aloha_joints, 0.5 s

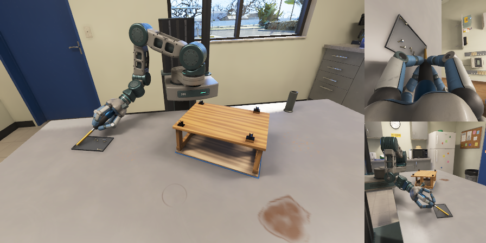R joints -11 124 62 117 -62 -24 -13, 318 -442 59, 57 -70 -43, -57 -71 41, 18, tips 0 -18 155, 19 0 155, 0 19 155, -19 0 155. Torso joints 571. Base. Camera 1025 -125 448, -86 10 -51, 14 99 -4
[-0.189, 2.166, 1.076, 2.042, -1.077, -0.415, -0.228, 0.11, 0.000, -0.018, 0.155, 0.019, 0.000, 0.155, 0.000, 0.019, 0.155, -0.019, 0.000, 0.155, 0.571, 0.000, 0.000, 0.000]

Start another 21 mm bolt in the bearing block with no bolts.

[-0.191, 2.158, 1.066, 2.041, -1.064, -0.411, -0.531, 0.02, 0.001, 0.001, 0.143, -0.016, -0.001, 0.129, 0.003, -0.012, 0.134, 0.013, -0.001, 0.132, 0.570, 0.000, 0.000, 0.000]
